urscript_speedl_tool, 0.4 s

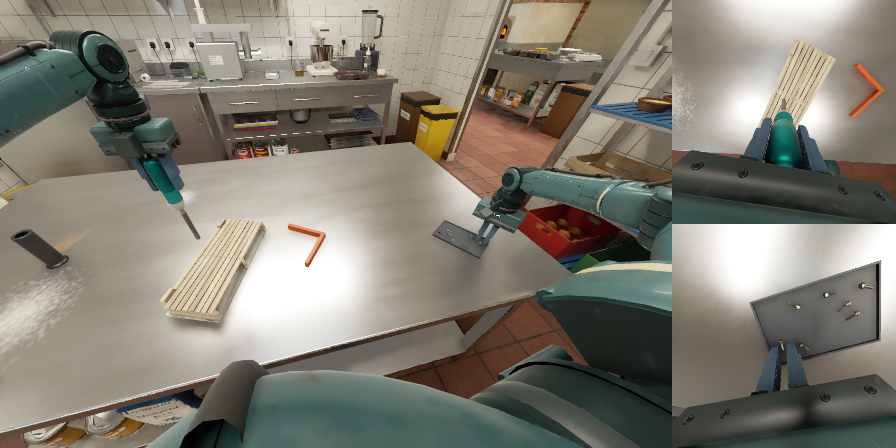R 457 498 488, 0 100 0, -69 0 72, 10. L -349 247 399, 0 100 1, 100 0 9, 35. Base. Head -21 42. Camera 519, 0 67 74, 100 0 0

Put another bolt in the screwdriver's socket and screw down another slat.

speedl(in_tool([0.000, -0.004, 0.009, 0.00, 0.00, 0.00]), a=5) # right
rq_move(232) # right
speedl(in_tool([0.000, 0.000, 0.000, 0.00, 0.00, 0.00]), a=5) # left
rq_move(255) # left
set_base([0.000, 0.000, 0.000])
set_head([0.00, 0.00])
